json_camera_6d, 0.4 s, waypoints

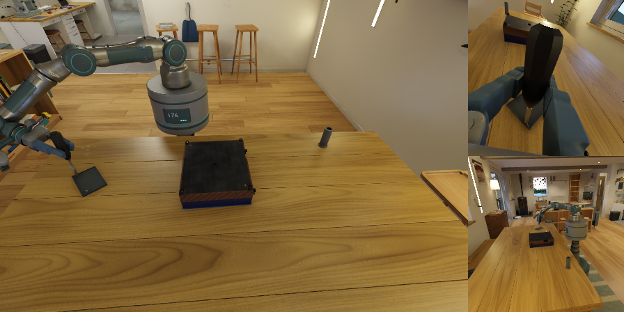R -663 -10 830, 90 44 6, -26 63 -74, 31. Base. Camera 1467, 2 -75 -67
{"arm": {"position": [-0.663, -0.010, 0.830], "rotation": [0.359, -0.645, -0.675, -0.256, 0.627, -0.736], "gripper": 0.031}, "base": [0.000, 0.000, 0.000]}

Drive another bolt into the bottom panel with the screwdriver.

{"arm": {"position": [-0.643, -0.053, 0.849], "rotation": [0.470, -0.761, -0.446, -0.344, 0.308, -0.887], "gripper": 0.000}, "base": [0.000, 0.000, 0.000]}
